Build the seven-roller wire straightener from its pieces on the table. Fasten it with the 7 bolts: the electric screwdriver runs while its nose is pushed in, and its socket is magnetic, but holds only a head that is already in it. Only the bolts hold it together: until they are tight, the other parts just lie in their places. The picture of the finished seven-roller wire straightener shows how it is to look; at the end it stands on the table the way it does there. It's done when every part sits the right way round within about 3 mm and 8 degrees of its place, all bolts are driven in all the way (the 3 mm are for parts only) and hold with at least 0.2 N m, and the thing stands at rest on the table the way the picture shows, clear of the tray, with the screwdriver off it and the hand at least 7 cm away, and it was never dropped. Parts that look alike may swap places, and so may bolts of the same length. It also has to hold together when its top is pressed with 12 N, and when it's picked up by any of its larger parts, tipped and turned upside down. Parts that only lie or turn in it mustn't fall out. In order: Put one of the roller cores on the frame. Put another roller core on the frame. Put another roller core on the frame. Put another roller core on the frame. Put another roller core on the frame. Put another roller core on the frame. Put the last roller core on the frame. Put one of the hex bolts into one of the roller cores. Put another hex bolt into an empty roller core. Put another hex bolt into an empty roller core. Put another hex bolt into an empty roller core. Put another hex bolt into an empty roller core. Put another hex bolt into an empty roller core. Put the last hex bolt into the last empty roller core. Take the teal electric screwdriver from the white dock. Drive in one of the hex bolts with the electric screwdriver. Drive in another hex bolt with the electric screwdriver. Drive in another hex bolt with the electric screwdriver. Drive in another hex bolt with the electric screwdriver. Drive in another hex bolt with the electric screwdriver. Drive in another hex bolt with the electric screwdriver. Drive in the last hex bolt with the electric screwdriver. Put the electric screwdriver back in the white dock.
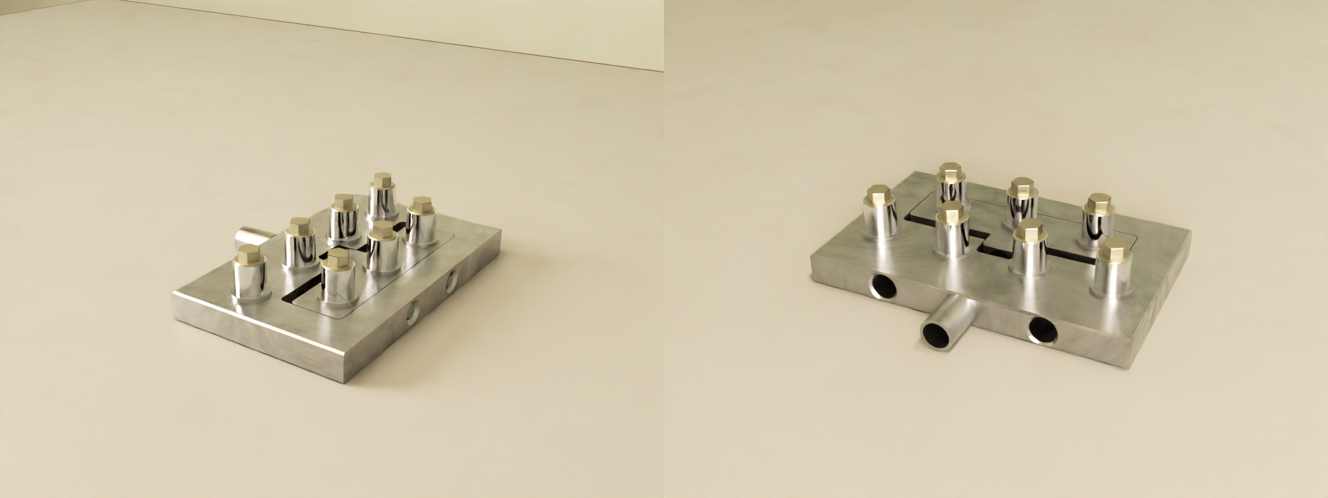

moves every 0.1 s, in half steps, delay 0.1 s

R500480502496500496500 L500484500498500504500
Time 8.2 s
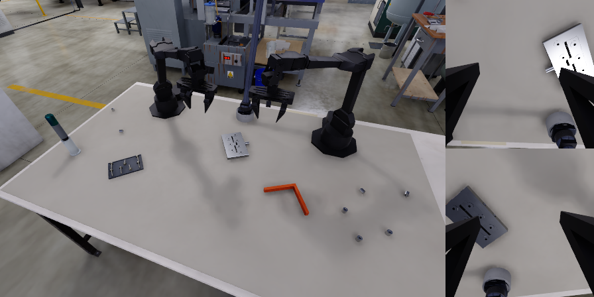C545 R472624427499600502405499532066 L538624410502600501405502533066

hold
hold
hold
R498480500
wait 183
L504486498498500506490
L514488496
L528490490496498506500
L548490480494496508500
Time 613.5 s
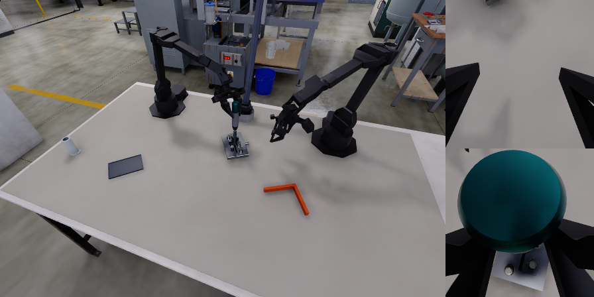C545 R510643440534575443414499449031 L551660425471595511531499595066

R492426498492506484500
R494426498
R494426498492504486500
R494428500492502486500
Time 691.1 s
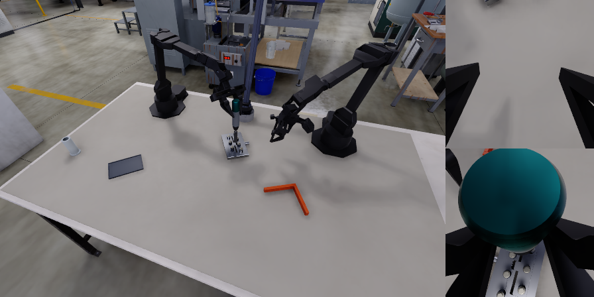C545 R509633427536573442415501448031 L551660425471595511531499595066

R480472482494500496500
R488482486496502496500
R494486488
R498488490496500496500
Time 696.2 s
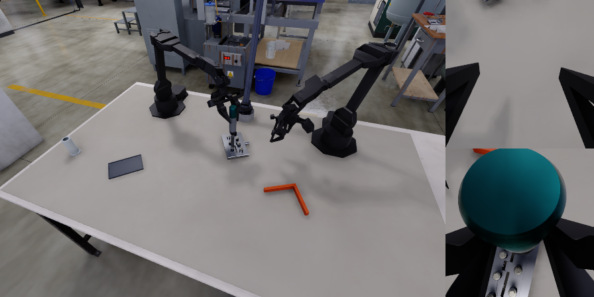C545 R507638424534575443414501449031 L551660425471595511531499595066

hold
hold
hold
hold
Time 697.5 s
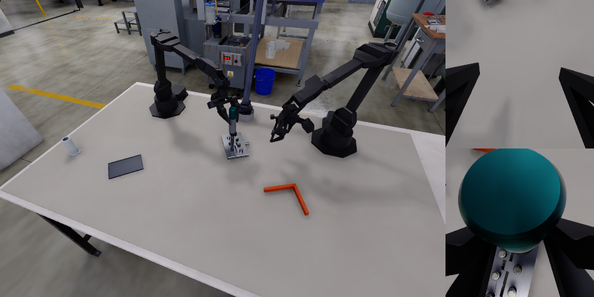C545 R507640424534575443414500449031 L551660425471595511531499595066

R498512510
R498514508
hold
R500514506502502502500
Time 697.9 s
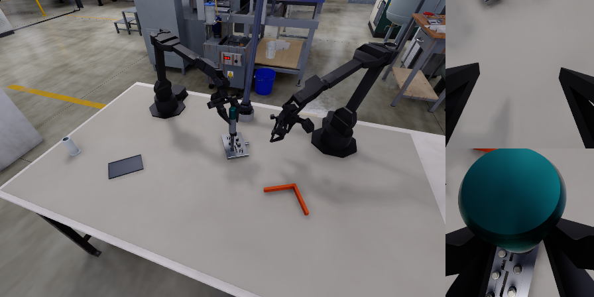C545 R506640424534575443414501449031 L551660425471595511531499595066

hold
R500514508
R500514508
hold
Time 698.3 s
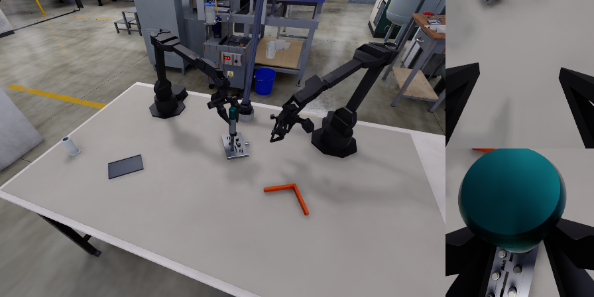C545 R506640424534575443413500450031 L551660425471595511531499595066

R500514506
R500514506
R500514508
R500516508
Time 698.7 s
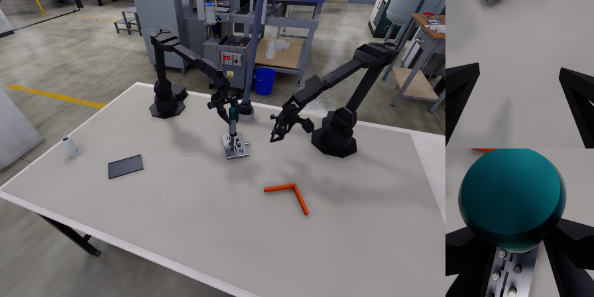C545 R506640424534575443414500450031 L551660425471595511531499595066

R500516508504500502500
R500516508
hold
R500516508
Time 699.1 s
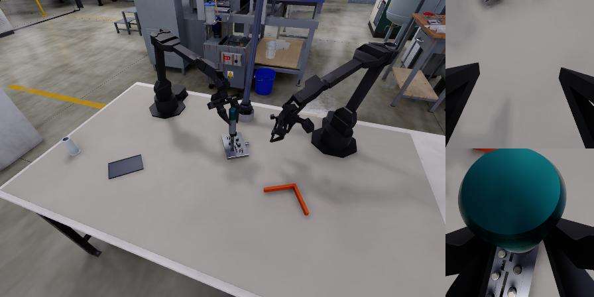C545 R506641424534575443414500450031 L551660425471595511531499595066

hold
R500518508
R500518508504500504500
R498518508
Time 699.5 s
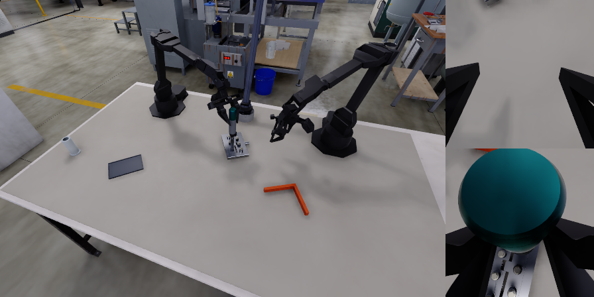C545 R506641424534575443414500450031 L551660425471595511531499595066

R498518508
hold
R496520506
hold
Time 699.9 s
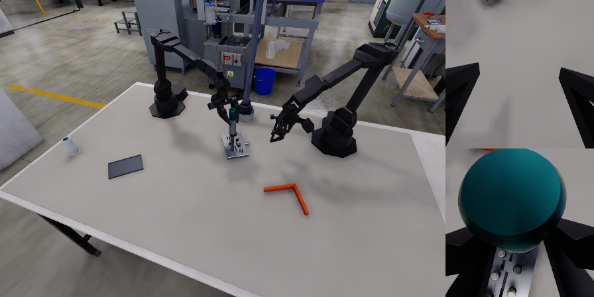C545 R507641424534575443414500449031 L551660425471595511531499595066

hold
R498520506
hold
hold
R498520506
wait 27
R502486502500500498500
R506442498492500490500
R508420496490498488500
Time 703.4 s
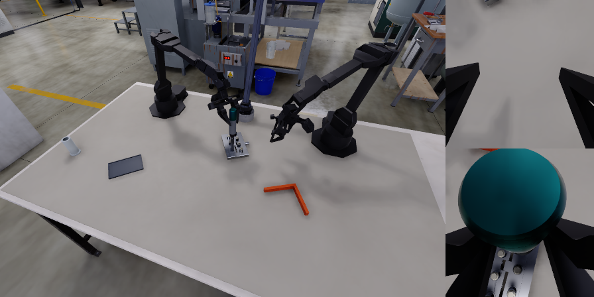C545 R507641424533575443414500449031 L551660425471595511531499595066

R510414498488498488500
R516422496490498490500
R522436494492498490500
R530438494
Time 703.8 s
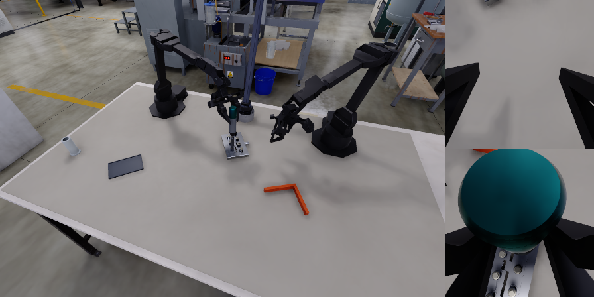C545 R507638424534575442414500450031 L551660425471595511531499595066

R536442494
R542446494
R544446494
R544450492
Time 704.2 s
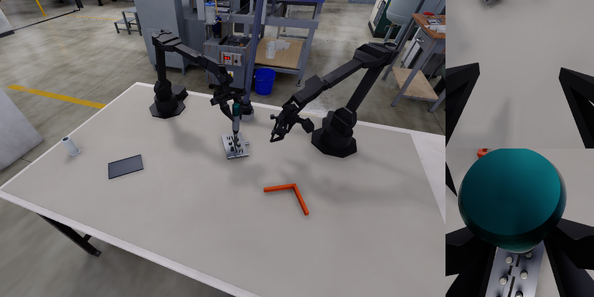C545 R511635423535574442414501449031 L551660425471595511531499595066

R542456490
R538460490
R534466492
R528470496494498494500
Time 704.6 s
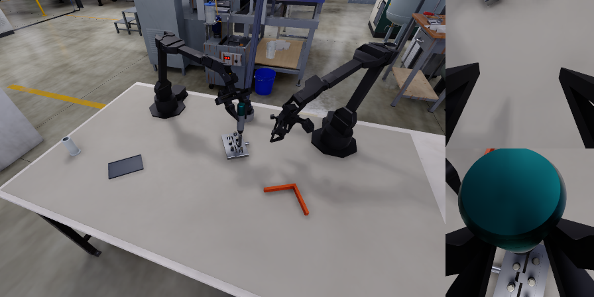C545 R515634422535574442414501449031 L551660425471595511531499595066

R520478500
R514478502494498496500
R508478502
R506478500496498496500
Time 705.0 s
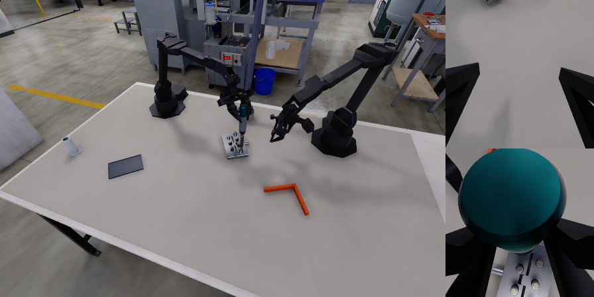C545 R517635422534574442414500449031 L551660425471595511531499595066

hold
hold
hold
hold
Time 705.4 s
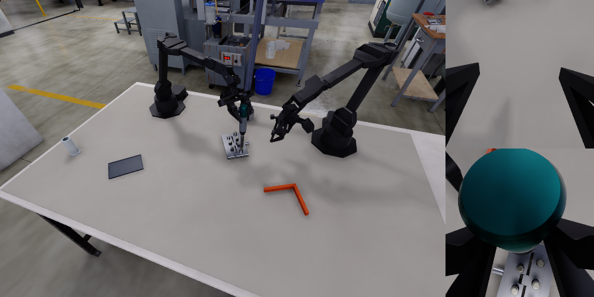C545 R517636422535574443414501449031 L551660425471595511531499595066

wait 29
R504470496494500494500
R504468492494502494500
hold
R504470490494504494500
R504468492
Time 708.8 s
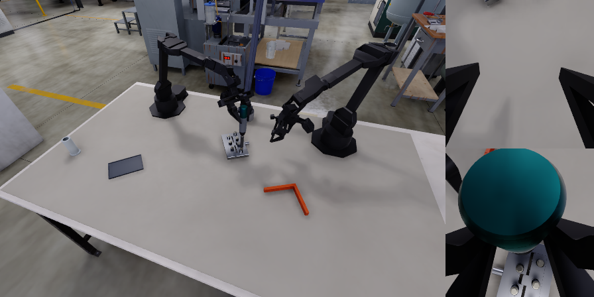C545 R517637422534575443414500449031 L551660425471595511531499595066

R506468492
R506468494494500494500
R508472494
R506476496496498496500
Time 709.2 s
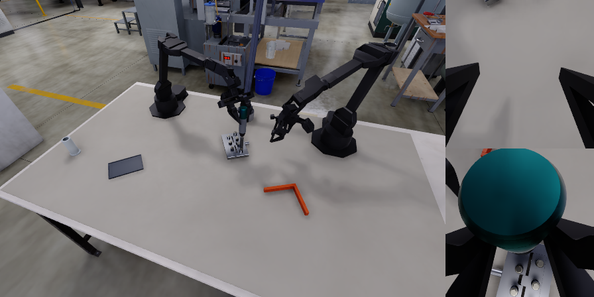C545 R517638422533575442413500451031 L551660425471595511531499595066

R506482496
hold
R506482496498500496500
hold
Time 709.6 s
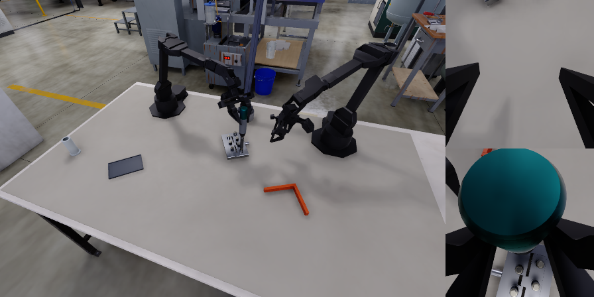C545 R517638421533575442413500450031 L551660425471595511531499595066

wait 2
R504482498
R502490498498500498500
R502500500500500500500
R498506500
R494508498500502500500
R490510498502502500500
R488512500502502502500
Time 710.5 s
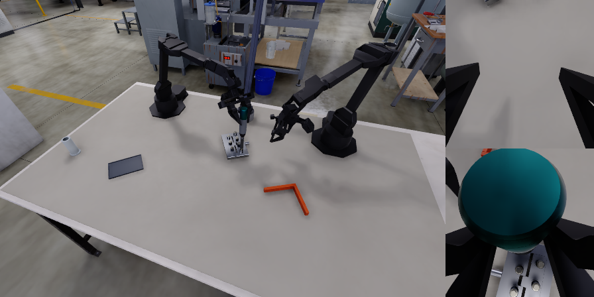C545 R517638421533575443413500450031 L551660425471595511531499595066

R488512500
R488516500504502502500
R492512500
R490512500
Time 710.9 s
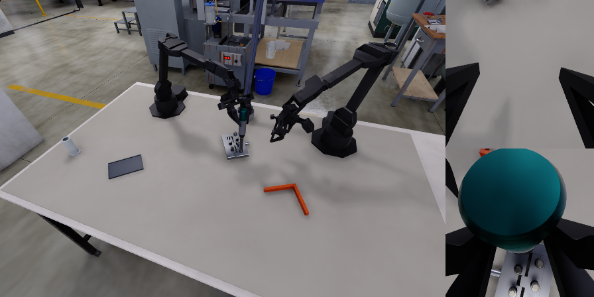C545 R517640421533575443413500450031 L551660425471595511531499595066

R492514500
R492514500502502502500
hold
R492514500
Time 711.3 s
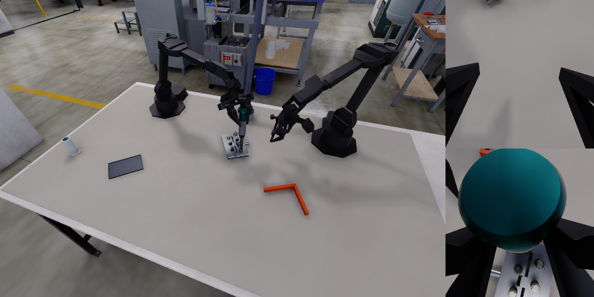C545 R517640421533575443413500450031 L551660425471595511531499595066

hold
R492512500
R492512500
R492514500
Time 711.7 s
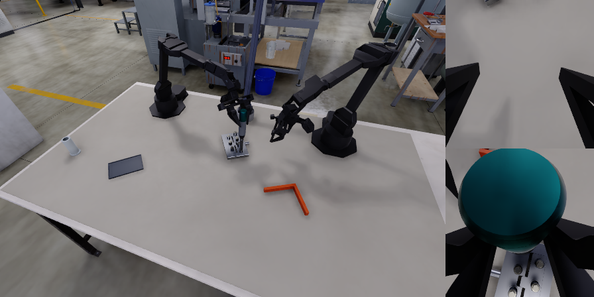C545 R517641421533575443413500451031 L551660425471595511531499595066

hold
R492514498
hold
R492514498504502504500
